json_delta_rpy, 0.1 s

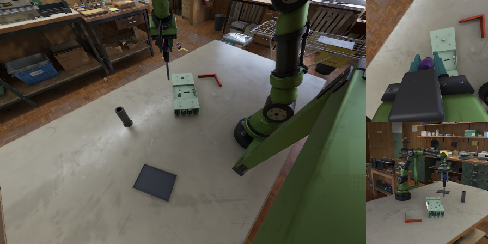R 501 88 284, 37 -29 -88, -62 -78 -1, 33. Camera 31 449 536, 41 -41 -81, -71 -71 0

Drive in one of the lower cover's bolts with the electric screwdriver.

{"arm": {"position": {"x": 1.3, "y": -17.3, "z": -1.9}, "rotation": {"roll": -0.6, "pitch": -0.4, "yaw": -2.8}, "grip": 0.00}}
